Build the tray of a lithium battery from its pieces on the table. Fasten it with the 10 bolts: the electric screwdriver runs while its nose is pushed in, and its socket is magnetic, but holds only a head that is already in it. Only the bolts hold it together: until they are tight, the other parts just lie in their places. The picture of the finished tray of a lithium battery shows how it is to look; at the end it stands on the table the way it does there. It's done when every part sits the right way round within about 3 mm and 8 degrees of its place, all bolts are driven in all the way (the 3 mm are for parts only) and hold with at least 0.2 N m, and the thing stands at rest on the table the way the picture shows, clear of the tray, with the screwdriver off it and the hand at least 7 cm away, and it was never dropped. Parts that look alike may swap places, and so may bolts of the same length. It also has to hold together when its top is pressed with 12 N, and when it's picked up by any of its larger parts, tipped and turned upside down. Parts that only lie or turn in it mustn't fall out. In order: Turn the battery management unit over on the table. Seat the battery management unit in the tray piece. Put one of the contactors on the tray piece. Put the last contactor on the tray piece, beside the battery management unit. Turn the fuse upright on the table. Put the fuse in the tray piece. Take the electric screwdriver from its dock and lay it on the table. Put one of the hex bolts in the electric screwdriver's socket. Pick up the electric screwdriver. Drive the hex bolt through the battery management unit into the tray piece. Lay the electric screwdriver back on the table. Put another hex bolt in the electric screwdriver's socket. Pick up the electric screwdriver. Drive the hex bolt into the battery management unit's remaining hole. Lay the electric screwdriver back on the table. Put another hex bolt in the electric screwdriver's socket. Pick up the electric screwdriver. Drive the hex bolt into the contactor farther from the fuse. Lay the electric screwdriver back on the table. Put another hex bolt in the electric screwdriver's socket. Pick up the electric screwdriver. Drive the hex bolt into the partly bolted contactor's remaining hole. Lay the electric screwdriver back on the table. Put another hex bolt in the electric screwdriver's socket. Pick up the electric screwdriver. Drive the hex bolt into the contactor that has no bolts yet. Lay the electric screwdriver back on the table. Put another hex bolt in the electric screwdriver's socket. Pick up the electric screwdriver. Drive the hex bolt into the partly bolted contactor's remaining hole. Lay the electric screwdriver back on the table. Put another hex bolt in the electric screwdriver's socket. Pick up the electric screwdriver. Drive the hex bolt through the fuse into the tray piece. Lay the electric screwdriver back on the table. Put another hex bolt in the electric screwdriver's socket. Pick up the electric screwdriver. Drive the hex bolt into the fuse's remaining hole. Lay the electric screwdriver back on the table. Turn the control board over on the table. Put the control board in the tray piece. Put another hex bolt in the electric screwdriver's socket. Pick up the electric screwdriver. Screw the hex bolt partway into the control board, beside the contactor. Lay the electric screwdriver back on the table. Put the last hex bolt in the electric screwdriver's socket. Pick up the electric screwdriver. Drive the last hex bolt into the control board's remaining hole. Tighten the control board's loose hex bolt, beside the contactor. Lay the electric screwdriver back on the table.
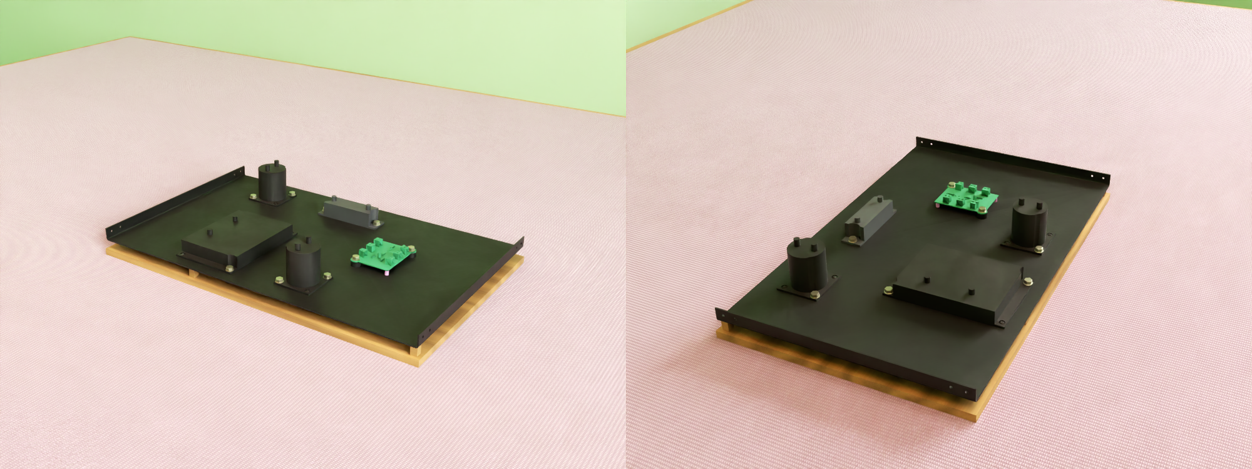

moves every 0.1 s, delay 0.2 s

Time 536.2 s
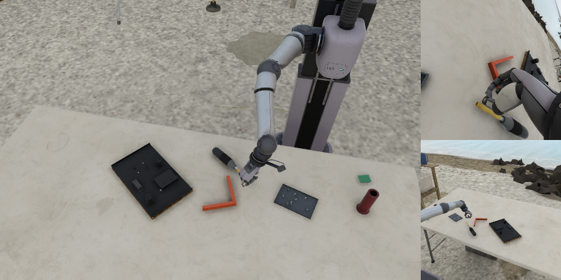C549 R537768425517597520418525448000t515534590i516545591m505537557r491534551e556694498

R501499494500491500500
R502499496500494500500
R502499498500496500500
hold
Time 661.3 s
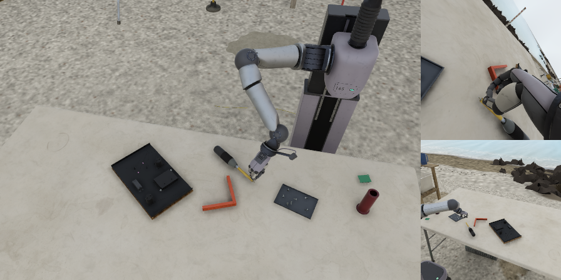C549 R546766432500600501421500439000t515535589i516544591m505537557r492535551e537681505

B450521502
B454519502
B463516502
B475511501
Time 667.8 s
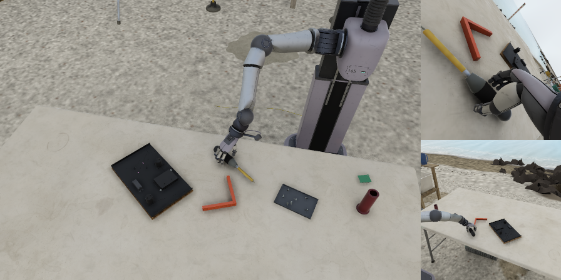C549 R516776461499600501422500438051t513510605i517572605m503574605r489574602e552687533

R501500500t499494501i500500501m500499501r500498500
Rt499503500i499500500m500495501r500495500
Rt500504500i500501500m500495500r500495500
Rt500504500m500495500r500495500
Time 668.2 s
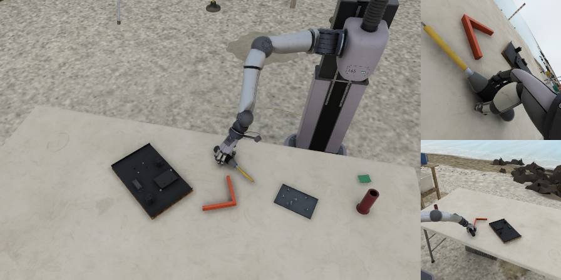C549 R516778461499600501422500438047t513511605i517569606m503571605r489572602e553688532

Rt500504500m500495500r500495500
Rm500495500r500495500
Rt500504500i500501500m500495500r500495500
Rt500499500m500495500r500495500
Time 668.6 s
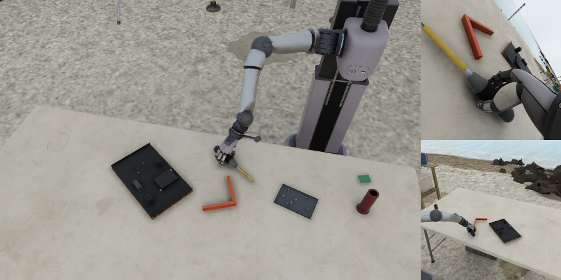C549 R516778461499600501422500438041t513515605i518573606m503564606r489566602e552688532

Rm500495500r500495500
Ri500501500m500495500r500495500
Rm500494500r500495500
Rm500494500r500495500
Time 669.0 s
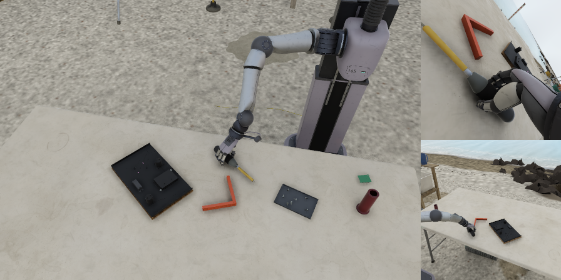C549 R516778461499600501422500438040t513514605i518573606m503559606r489560602e553688532

Rt501511498i500495500m500498499r500502500
Rt502527493i500487499m500495497
Rt504539485i499479497m501491495
Ri499482497m501487494r501494499
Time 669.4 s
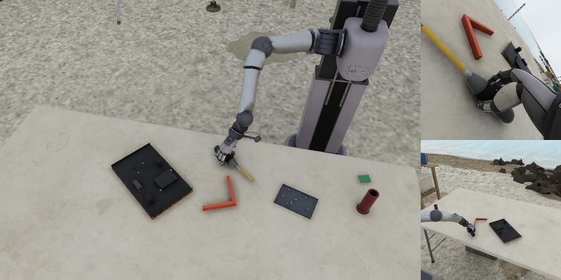C549 R516778461499600501422500437036t513515605i518571606m503557606r489559602e552688532

Rt502532485i500483496m501478492r501491498
Rt500531486m501477492
Rr500492498
Rt497533485m501480492
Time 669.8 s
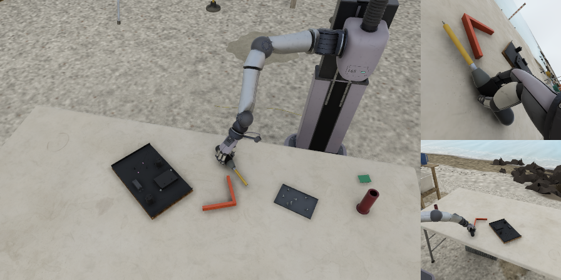C549 R516778461499600501422500438025t518523604i517562605m503558606r490558602e553688532

Rt497534484r500494499
Rt496534484
Rr501494499
Rt496534484r501493498
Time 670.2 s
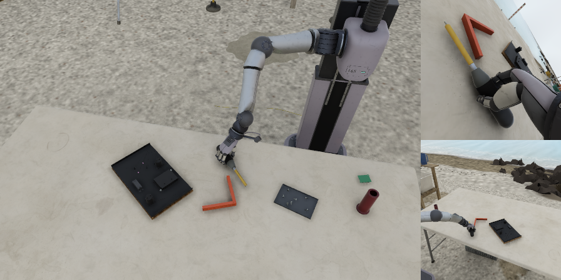C549 R516778461499600501422500438025t517522604i517561605m503557606r489557602e553688532

Rt496534484i500486496
hold
Rt496534484i500487497
R501496501
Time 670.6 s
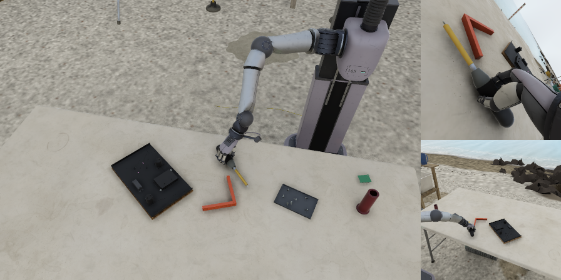C549 R516778461499600501422500438024t516522604i517561604m503557606r489557602e553688532

R501488501t496534484
R501478502
R502464501t496534484
R502455501e496492525
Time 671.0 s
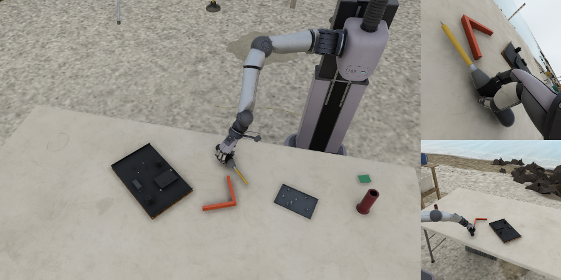C549 R516775461499600501422500438024t515522604i518560605m503557606r489557602e552687534

R502450500501499501500
R502449499504499503500
R503453498509498507500
R505460497514497511500
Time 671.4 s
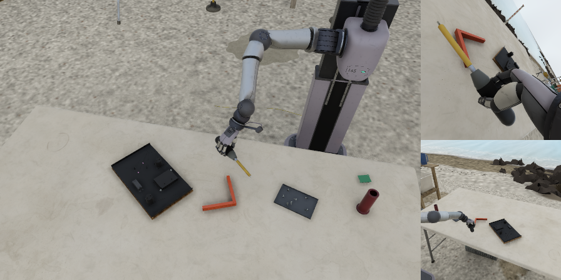C549 R516762462498600501422500437024t513522604i518560605m503557606r489558602e551685540

R505468497520495516500
R505476497524494521500
R505481496527493524500t497534484
R506484496528493526500
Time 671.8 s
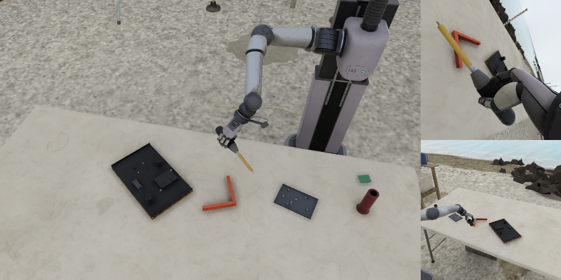C549 R517748461481596522426501433024t513522604i518560605m503557606r489558602e553677535

R506485496528493527500
R506487497527492528500i500489497
R506488496527492529500
R505489497527492529500e523501461
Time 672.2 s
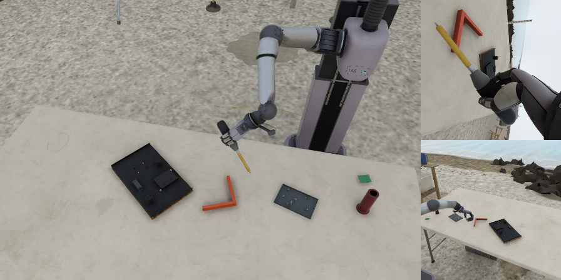C549 R517742460450572548432501427024t512522604i518560605m503557606r489558602e561670520

R505489498526492530500
R505490499525492530500
R505492500522492528500
R504494501520493526500m501481491
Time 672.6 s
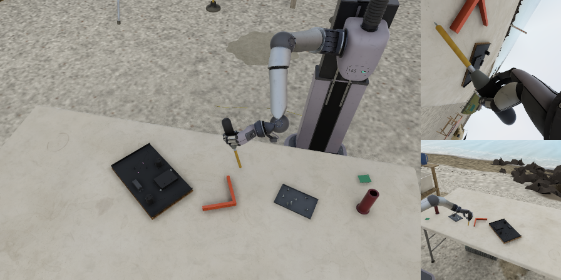C549 R518738460426533559438503421024t512522604i518560604m503557606r489558602e569671507

R503500501516494522500
R502505501512495517500
R502505501507497510500
hold
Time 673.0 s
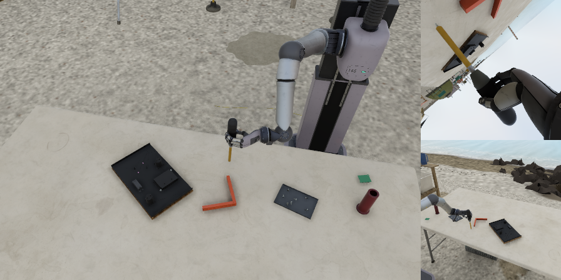C549 R519737459417498556444503417024t512522604i518560604m502557605r489557602e575676499

hold
hold
hold
R501499501500500500500
hold
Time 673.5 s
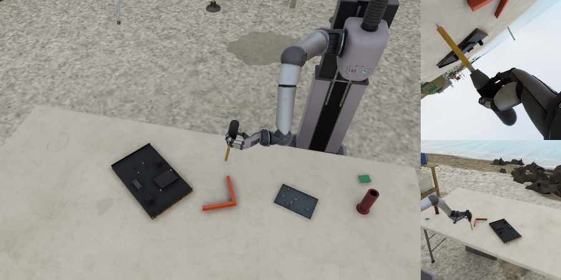C549 R519737459417494555445504417024t512522604i518560604m502556605r489557602e576677498

hold
Rm503481491
hold
hold
Rm499482492
